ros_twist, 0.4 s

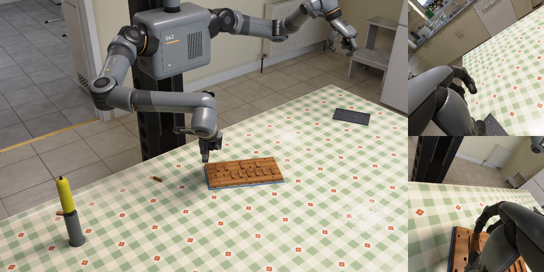R 525 -179 99, 2 -2 -100, -61 79 -2, 18, tips 17 23 108, 26 70 109, 6 45 64, -14 43 56. L 536 452 314, 1 0 -100, -97 -26 -1, 29, tips 17 -15 108, 27 -78 109, 6 -44 75, -13 -40 67. Base. Camera 1477 -869 950, -68 48 -55, 59 81 -2

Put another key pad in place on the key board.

right_twist: {linear: {x: 0.069, y: 0.211, z: -0.002}, angular: {x: -0.01, y: -0.02, z: 0.38}}
right_gripper: {position: 0.003}
right_thumb: {thumb_x: 0.000, thumb_y: 0.000, thumb_z: 0.000}
right_index: {index_x: 0.000, index_y: 0.000, index_z: 0.000}
right_middle: {middle_x: 0.000, middle_y: 0.000, middle_z: 0.000}
right_ring: {ring_x: 0.000, ring_y: 0.000, ring_z: 0.000}
left_twist: {linear: {x: 0.000, y: 0.000, z: 0.000}, angular: {x: 0.00, y: 0.00, z: 0.00}}
left_gripper: {position: 0.030}
left_thumb: {thumb_x: 0.000, thumb_y: 0.000, thumb_z: 0.000}
left_index: {index_x: 0.000, index_y: 0.000, index_z: 0.000}
left_middle: {middle_x: 0.000, middle_y: 0.000, middle_z: 0.000}
left_ring: {ring_x: 0.000, ring_y: 0.000, ring_z: 0.000}
cmd_vel: {linear: {x: 0.000, y: 0.000}, angular: {z: 0.000}}
